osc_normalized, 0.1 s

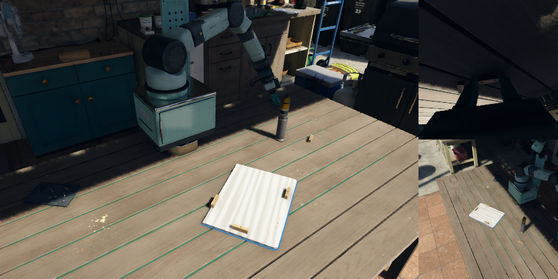R -30 611 18, 30 33 -89, -74 67 0, 46. Camera 930 -479 697, -69 47 -55, 56 83 1

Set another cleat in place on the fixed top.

[0.017, -0.002, 0.033, 0.000, 0.006, -0.001, 0.24]
